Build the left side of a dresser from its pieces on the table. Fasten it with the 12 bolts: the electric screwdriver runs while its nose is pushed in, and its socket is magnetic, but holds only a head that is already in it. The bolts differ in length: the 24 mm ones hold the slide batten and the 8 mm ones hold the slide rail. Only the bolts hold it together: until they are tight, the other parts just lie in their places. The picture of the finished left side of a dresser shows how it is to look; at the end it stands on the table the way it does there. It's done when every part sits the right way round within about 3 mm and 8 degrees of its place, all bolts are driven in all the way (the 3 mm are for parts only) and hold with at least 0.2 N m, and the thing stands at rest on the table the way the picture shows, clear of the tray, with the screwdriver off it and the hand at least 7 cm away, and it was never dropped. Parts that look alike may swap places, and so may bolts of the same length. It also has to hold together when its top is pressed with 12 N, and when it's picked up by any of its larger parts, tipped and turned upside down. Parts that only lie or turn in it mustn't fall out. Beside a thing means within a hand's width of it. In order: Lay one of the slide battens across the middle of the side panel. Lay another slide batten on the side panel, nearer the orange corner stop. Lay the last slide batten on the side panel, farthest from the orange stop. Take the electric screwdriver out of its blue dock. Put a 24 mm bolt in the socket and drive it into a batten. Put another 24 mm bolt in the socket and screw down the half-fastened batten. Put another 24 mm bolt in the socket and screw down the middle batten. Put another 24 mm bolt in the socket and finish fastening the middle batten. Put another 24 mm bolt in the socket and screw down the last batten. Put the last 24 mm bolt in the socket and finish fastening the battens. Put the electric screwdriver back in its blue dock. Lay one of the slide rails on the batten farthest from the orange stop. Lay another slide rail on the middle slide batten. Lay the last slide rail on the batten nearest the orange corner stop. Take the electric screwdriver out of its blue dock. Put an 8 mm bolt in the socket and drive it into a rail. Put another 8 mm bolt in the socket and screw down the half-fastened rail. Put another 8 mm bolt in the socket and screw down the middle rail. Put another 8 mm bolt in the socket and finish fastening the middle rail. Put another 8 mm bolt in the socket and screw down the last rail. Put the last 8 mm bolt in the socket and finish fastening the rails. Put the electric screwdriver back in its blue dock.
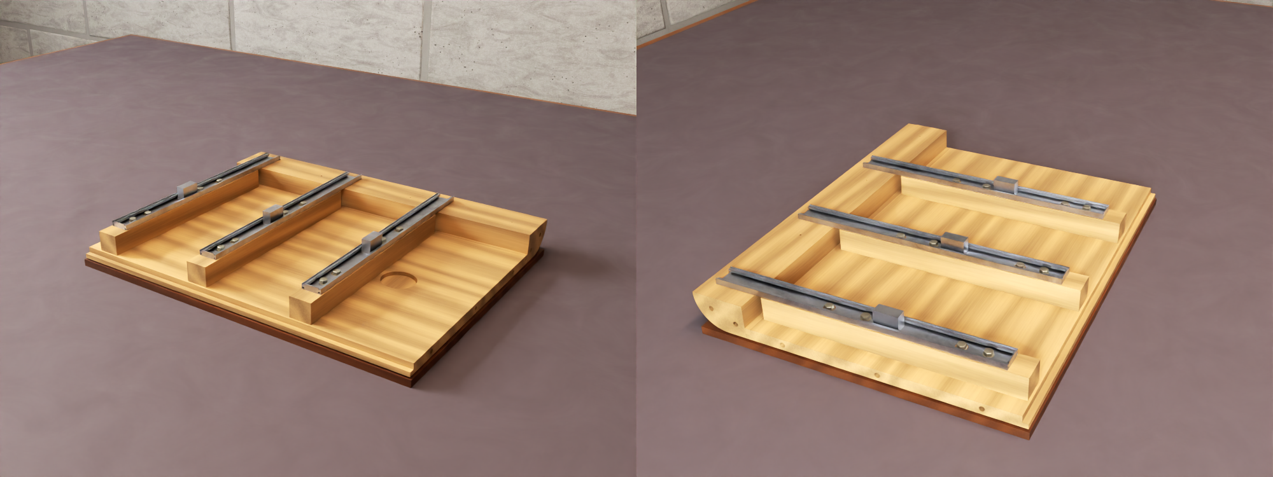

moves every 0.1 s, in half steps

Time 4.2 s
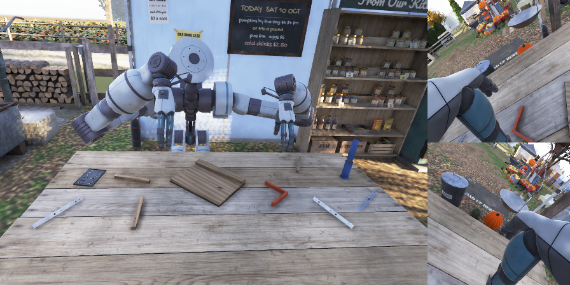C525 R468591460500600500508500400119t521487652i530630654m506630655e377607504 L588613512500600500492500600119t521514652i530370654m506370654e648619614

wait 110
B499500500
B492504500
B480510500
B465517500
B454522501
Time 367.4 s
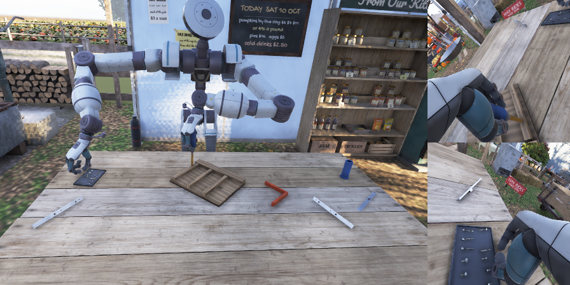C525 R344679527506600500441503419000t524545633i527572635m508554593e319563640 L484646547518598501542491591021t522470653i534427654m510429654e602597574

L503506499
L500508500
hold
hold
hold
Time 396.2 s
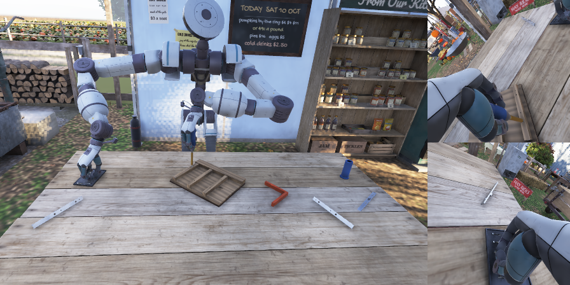C525 R361684521506600500445504417000t524550633i528566635m509555582e321571631 L484643547517598502534492594022t522470653i533426654m510429655e599597572

R500496500 L500494500
R500482500 L500480500
R502462501 L498464499500502500500m498511495
R508444501499500497500 L490448494500508500500
R519432501497498490500 L479442487500516500500e489460478
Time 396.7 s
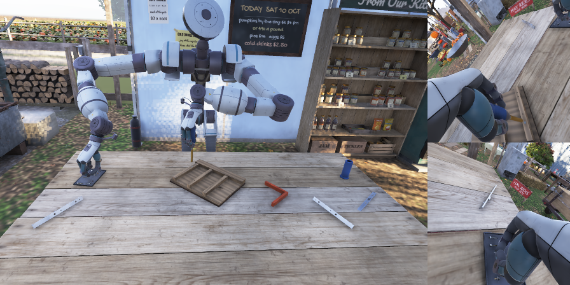C525 R361677521507600500445504417000t524550633i528566635m509555582e321568633 L483638547517598502536492593022t522470653i533426654m509429654e599594571

R539426500493496480500 L464444477500526500500
R555426503490494470500 L455450471501532498500
R561428503490494466500 L451454467502536501500
R563430504489494463500 L450454463501538503500
R562432505490494461500 L451456466501538503500e480464481
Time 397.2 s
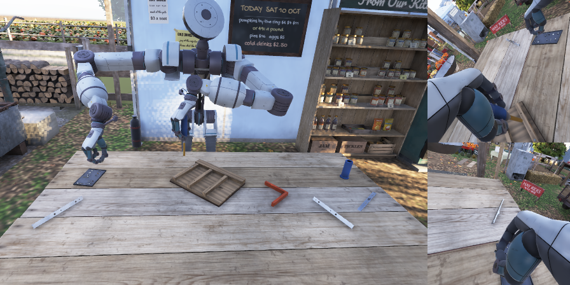C525 R375659522530595493450510414000t525550633i528566635m509555582e318560641 L473625539518598498560491579022t522470653i533426654m508429654e594585565

R562432505488494461500 L451452466500538500500
R562432505488492461500 L451450466500538500500
R562438507488492461500 L451452466501538503500
R562442505490494461500t500502499 L453452466501538503500
R565452504490494461500 L452454468499538502500
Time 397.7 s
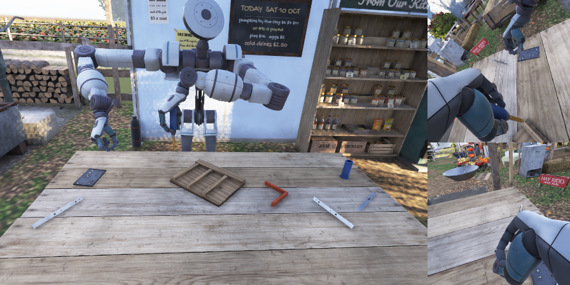C525 R393641523560579487459516410000t525550633i528566635m509555582e317554648 L460613530516598492583490554022t522470653i533426654m508429654e586576559

R566466501488492461500 L454456469499536502500
R565480500488492461500 L458464470500532500500
R565496500488494461500 L465474475502526501500
R560508500490494466500 L472486483502520501500
R540512501494496476500 L488494491499510502500
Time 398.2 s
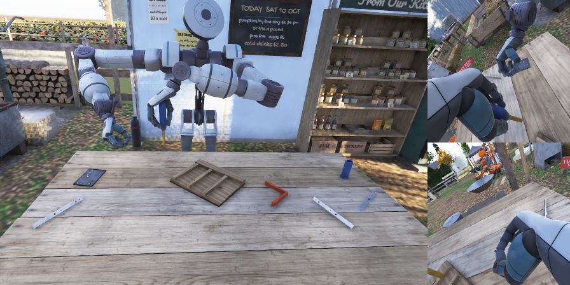C525 R410636524582555485471518406000t524550633i528565635m509555582e318557645 L450606523514598489595490531022t522470653i533426654m508429654e577572556

R522506500496498488500 L497498497
R512504503497500492500 L501500503t501474492
R510504502498500495500 L501502503
R508506501498500495500
R509504499498500495500 L501502498
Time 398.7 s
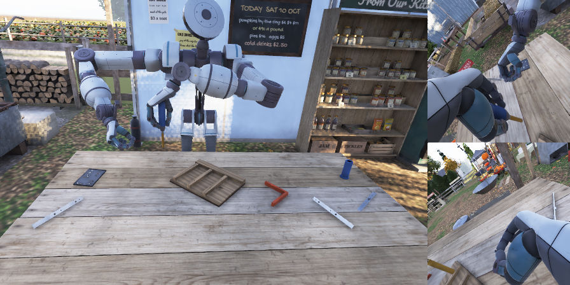C525 R414637524587548485473518405000t524550633i528565635m509555582e318559643 L450606523513598488595491529021t522470653i533426654m508429654e577573556

R510504497500500496500 L500502500
R509504499500500496500 L502502501
R511504500498498495500 L502502501
R510506502498498495500 Le502494501
R510506502 L500502500
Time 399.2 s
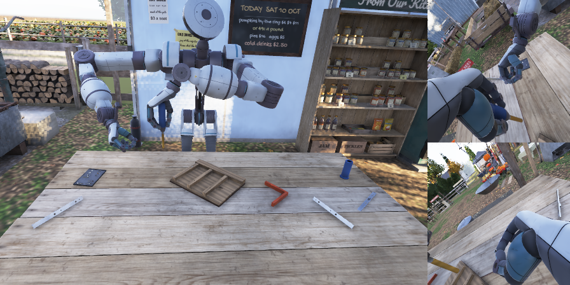C525 R417638524589544485475518405000t524550633i528565635m509555582e318561642 L450607523513598488595491530021t522470653i533426654m508429654e578573556

R510504502500500496500e500516500
R510504502498500495500 L499502502e500502500
R510506502498500495500e501522503 L499502502
R509494495496500494500e502518505 L499486497e500480504
R530528506497498486500e507560499 Le500502504
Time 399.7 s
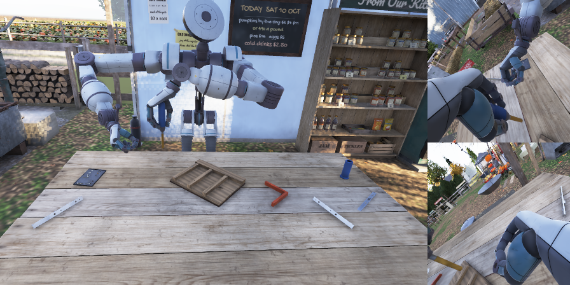C525 R420640524591540486477519405000t524550633i528565635m509555582e318564640 L450609523513599489595491530021t521470653i533426654m508429654e578574555

R551520497490496472500e513584494 Le500486511
R572540503489494463500 Le497498514
R584554501485494455500
R597606517489492446500
R593606515490492444500 L500510500
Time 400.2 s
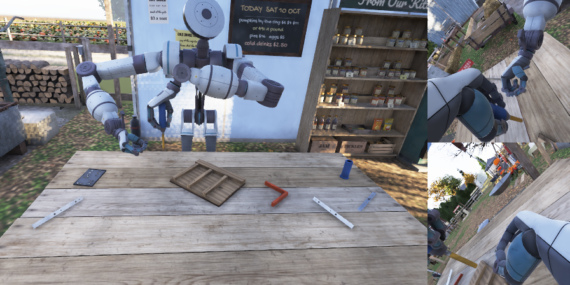C525 R434643523598517488485515402000t524550633i528565635m509555582e323583636 L450608523513598488595491530021t521470653i533426654m508429654e578573556

R575558506489494457500 Li497515494
R560516500491498473500
R556502505496498483500 Lt501474493
R548486504
R537480500499500497500
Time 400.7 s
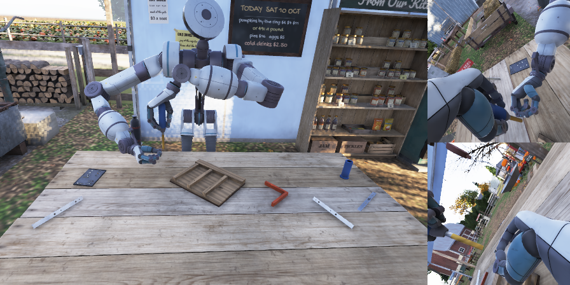C525 R450648525599492491492512401000t524550633i528565635m509555582e331606633 L450608523513598488595491530022t521470653i533426654m508429654e578573556

R527482498
R515490500
hold
hold
Lm500510496
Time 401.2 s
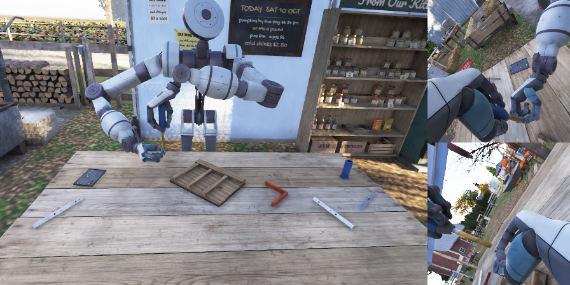C525 R453645525599492491492512401000t524550633i528565635m509555582e332608634 L450608523513598488595491530022t521470653i533426654m508429654e578573556

hold
hold
hold
hold
hold
hold
hold
hold
hold
Lt501474492
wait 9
L502498501
L503500503
L506502507
L508504507
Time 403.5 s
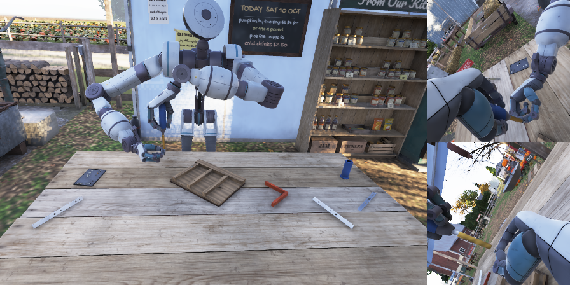C525 R453645524599492491492512401000t524550633i528565635m509555582e332608634 L451608523513598488595491530022t521470653i533426654m508429655e579573556

L506506507
L502506505
L499506502
R500498500 L500504500
L500504500
